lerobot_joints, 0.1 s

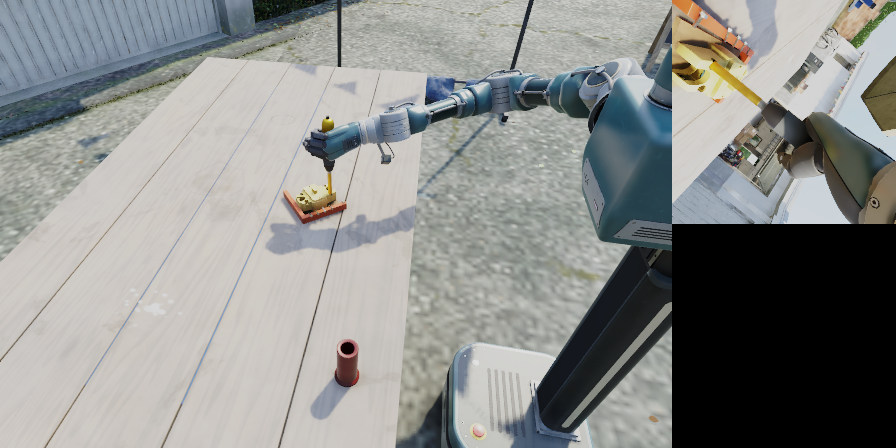R joints 43 56 -56 101 -1 -22 -25, 684 -230 940, 93 -34 -11, 32 93 -17, 0, tips 13 46 122, 17 53 124, 6 41 74, -10 39 71, -22 38 69. Torso joints 661. Base. Camera 422 677 1538, 15 -71 -69, -98 -20 -1
{"j1.pos": 42.9, "j2.pos": 55.9, "j3.pos": -56.1, "j4.pos": 100.6, "j5.pos": -1.4, "j6.pos": -21.9, "j7.pos": -25.5, "grip.pos": 0, "thumb_x.pos": 13.0, "thumb_y.pos": 46.1, "thumb_z.pos": 121.7, "index_x.pos": 16.7, "index_y.pos": 53.3, "index_z.pos": 124.4, "middle_x.pos": 5.9, "middle_y.pos": 41.1, "middle_z.pos": 73.6, "ring_x.pos": -10.1, "ring_y.pos": 39.4, "ring_z.pos": 71.5, "little_x.pos": -22.4, "little_y.pos": 37.5, "little_z.pos": 68.8, "t1.pos": 660.7, "forward.pos": 0.0, "left.pos": 0.0, "turn_left.pos": 0.0}

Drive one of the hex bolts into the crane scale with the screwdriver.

{"j1.pos": 41.4, "j2.pos": 55.3, "j3.pos": -55.3, "j4.pos": 99.9, "j5.pos": -3.2, "j6.pos": -21.3, "j7.pos": -25.0, "grip.pos": 0, "thumb_x.pos": 18.9, "thumb_y.pos": 72.9, "thumb_z.pos": 106.8, "index_x.pos": 22.9, "index_y.pos": 24.9, "index_z.pos": 107.7, "middle_x.pos": 6.9, "middle_y.pos": 41.1, "middle_z.pos": 69.6, "ring_x.pos": -10.4, "ring_y.pos": 40.1, "ring_z.pos": 66.8, "little_x.pos": -20.9, "little_y.pos": 39.2, "little_z.pos": 59.7, "t1.pos": 660.2, "forward.pos": -0.1, "left.pos": -0.1, "turn_left.pos": 0.0}
